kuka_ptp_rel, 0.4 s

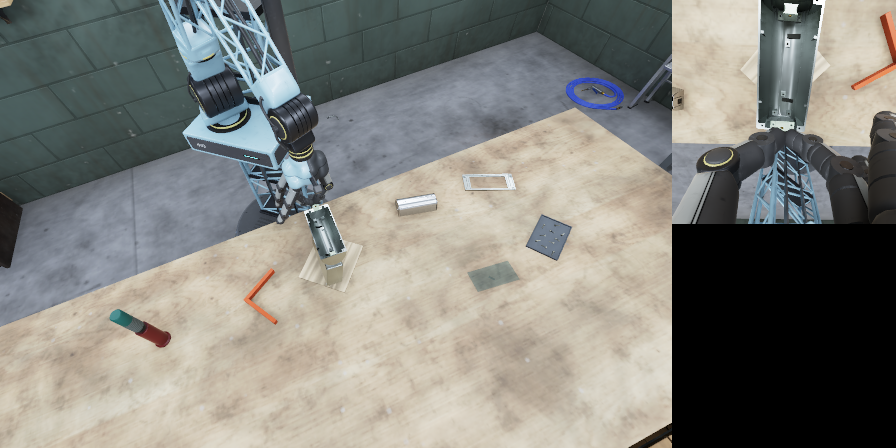R joints -55 13 8 128 -3 40 112, 284 423 255, 0 0 -100, 68 -74 0, 0, tips 0 -10 176, 30 105 172, 0 9 178, -30 95 176. Torso joints 506. Base. Camera 772 768 970, -49 -29 -82, -37 92 -10

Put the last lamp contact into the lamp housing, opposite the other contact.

PTP_REL {A1 -0.26, A2 1.99, A3 -0.26, A4 1.18, A5 -0.16, A6 -3.25, A7 1.39}
